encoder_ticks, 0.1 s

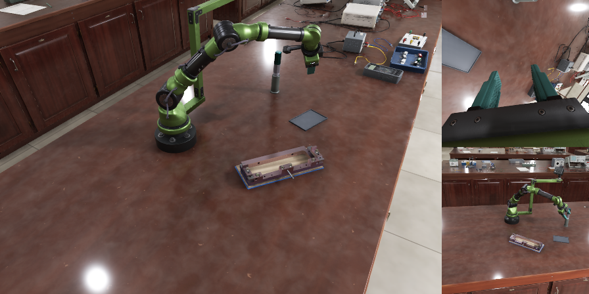R joints -20 39 33 68 -3 67 -16, 369 453 998, -14 62 -77, -51 63 59, 54. Camera 727 -774 1572, -42 65 -63, 85 53 -2
1825,2491,2422,2822,2017,2816,1871,54

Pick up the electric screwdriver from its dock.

1769,2485,2417,2806,1960,2822,1847,54
